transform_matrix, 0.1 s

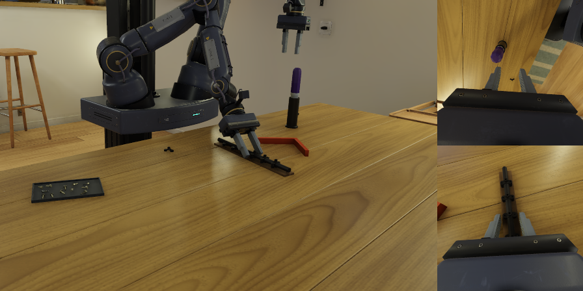R 552 -69 20, 72 -17 -67, -22 -98 1, 38. L 373 340 281, -1 -1 -100, -98 -18 1, 38. Base. Camera 1264 -976 397, -65 70 -30, 72 69 5
right matrix: 0.655 -0.219 0.723 0.552 -0.139 -0.976 -0.169 -0.069 0.743 0.011 -0.670 0.020; gripper: 0.038
left matrix: 0.182 -0.983 -0.007 0.373 -0.983 -0.182 -0.011 0.340 0.009 0.009 -1.000 0.281; gripper: 0.038
base: 0.000 0.000 0.000

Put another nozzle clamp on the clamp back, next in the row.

right matrix: 0.655 -0.219 0.723 0.552 -0.139 -0.976 -0.169 -0.068 0.743 0.011 -0.669 0.023; gripper: 0.044
left matrix: 0.182 -0.983 -0.007 0.373 -0.983 -0.182 -0.009 0.340 0.008 0.009 -1.000 0.281
